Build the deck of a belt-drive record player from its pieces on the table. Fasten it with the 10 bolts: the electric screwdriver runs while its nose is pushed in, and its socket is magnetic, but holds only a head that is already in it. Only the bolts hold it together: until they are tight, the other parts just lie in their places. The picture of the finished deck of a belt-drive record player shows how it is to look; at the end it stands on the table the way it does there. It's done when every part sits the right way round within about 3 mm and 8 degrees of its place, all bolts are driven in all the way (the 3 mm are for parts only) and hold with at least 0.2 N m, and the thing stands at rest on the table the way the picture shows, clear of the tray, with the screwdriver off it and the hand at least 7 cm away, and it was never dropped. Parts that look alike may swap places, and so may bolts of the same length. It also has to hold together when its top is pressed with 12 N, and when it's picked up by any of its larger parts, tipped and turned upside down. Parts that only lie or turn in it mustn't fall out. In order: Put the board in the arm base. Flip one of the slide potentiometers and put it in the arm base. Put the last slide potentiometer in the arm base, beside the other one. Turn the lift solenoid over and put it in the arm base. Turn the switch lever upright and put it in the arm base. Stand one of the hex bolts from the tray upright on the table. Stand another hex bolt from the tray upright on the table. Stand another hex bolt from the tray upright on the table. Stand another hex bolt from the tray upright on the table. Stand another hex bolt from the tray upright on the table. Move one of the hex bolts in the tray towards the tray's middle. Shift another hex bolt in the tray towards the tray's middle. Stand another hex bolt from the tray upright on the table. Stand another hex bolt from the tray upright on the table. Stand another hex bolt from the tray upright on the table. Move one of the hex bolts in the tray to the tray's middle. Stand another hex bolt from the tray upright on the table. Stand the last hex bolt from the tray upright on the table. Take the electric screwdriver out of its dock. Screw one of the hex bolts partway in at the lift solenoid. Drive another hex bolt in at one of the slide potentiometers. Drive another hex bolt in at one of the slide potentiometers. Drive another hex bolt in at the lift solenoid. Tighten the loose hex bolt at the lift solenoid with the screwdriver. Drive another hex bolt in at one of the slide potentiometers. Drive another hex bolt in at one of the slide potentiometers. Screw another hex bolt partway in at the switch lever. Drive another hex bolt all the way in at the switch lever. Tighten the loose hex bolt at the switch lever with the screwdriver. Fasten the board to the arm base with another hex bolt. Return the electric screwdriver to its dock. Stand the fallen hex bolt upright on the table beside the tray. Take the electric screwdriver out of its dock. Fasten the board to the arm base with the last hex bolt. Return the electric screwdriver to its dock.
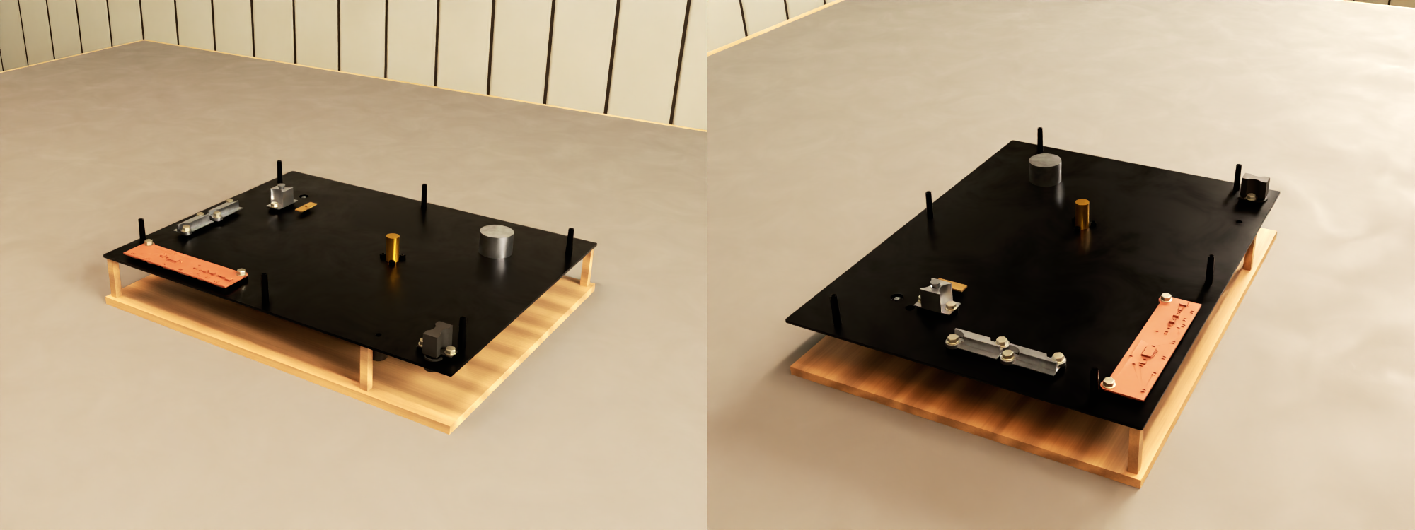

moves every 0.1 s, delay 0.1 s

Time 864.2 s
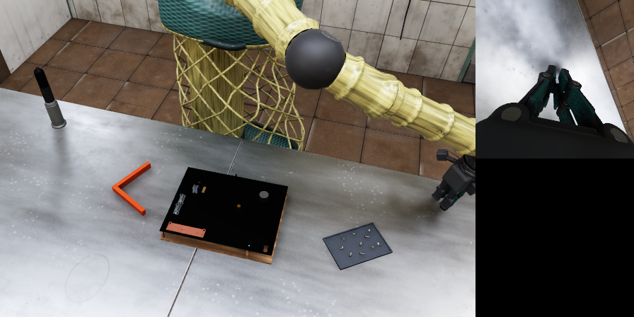C546 R642738443493599514589500545009e541625439

R500500501
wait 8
R500498501
R500492501
R500486500
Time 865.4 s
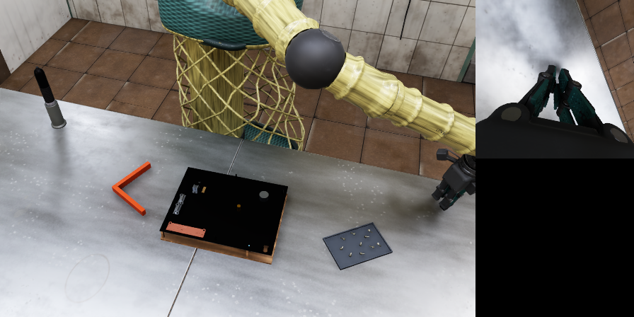C546 R642738443493599514589500545009e541624439

R500485500e496495499
R500489500
R500495501
hold
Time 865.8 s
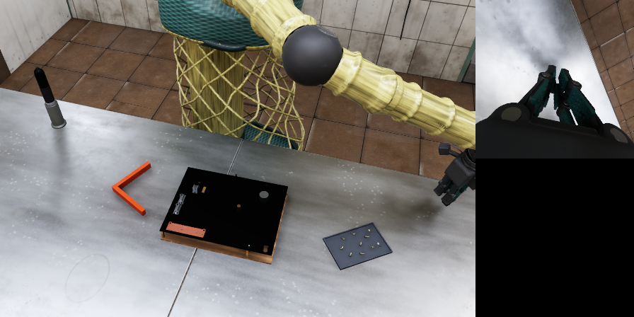C546 R642733443493599514589500545009e539622439

hold
hold
hold
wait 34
R500492500
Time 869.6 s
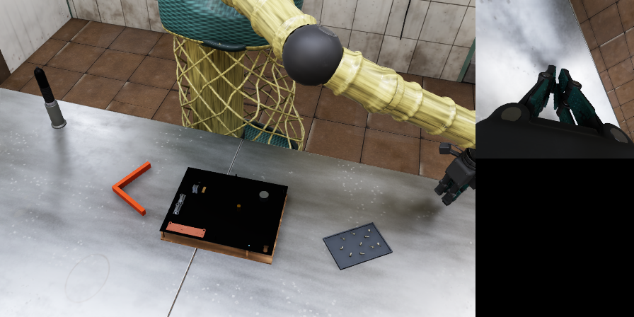C546 R642733443493599514589500545009e539622439

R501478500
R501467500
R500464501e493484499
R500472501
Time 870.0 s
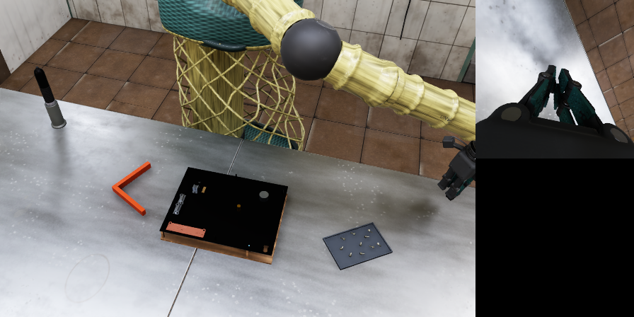C546 R642725443493599514589500545009e537617439

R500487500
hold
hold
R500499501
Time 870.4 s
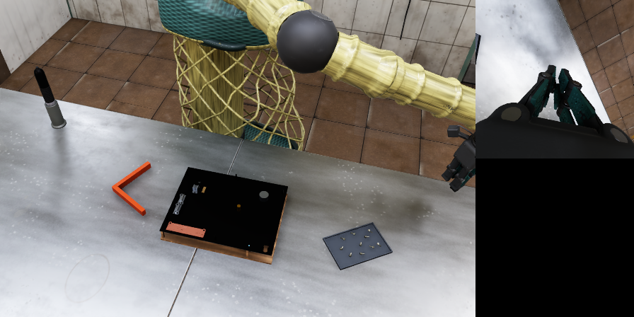C546 R642718443493599514589500545009e536614439

hold
hold
hold
R499500500 B500500496
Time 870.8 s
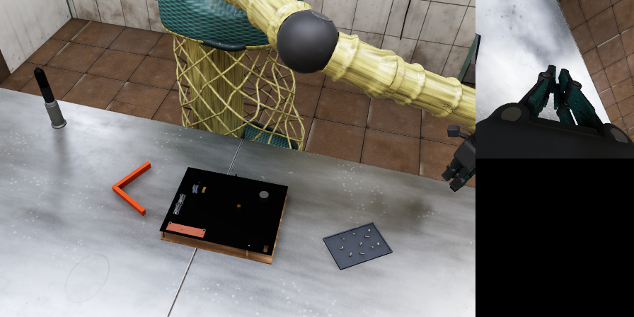C546 R642718443493599514589500545009e536614439

R493499496499501500500 B500500487
R482499488500503500500 B500500474
R471499480500504499500e471501492 B500500460
R464500477500505499500 B500500448
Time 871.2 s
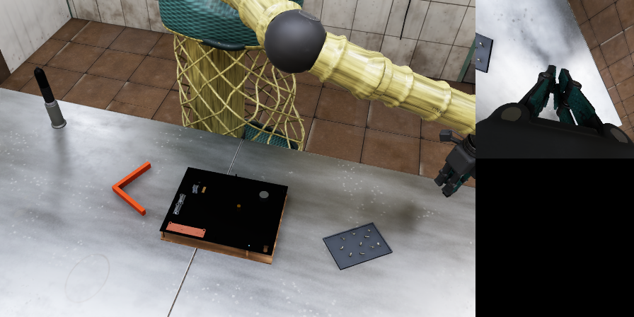C546 R632718436493599514592501540009e526614437

R462500479500506500500 B500500439
R466499485500505500500e468501497 B500500432
R472499490500504501500 B500500426
R477499494500503501500 B500500423
